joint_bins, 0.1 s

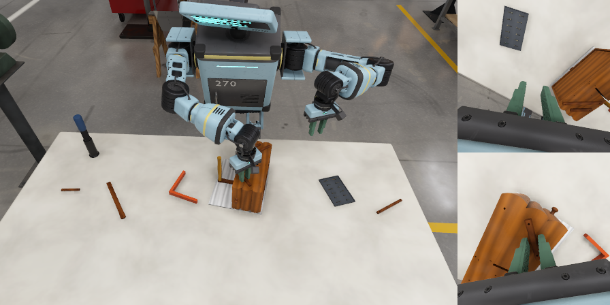R joints 115 -1 -101 65 97 -81 31, 538 46 927, -1 -1 -100, 57 -82 0, 17. L joints 121 67 -84 122 101 -100 77, 400 311 1052, 0 0 -100, 35 -94 0, 27. Torso joints 439. Base. Camera 1284 26 1823, -70 -4 -71, -5 100 0

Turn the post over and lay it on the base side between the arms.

129 128 129 129 129 126 128 61 128 128 128 128 128 128 128 63 128 128 128 128
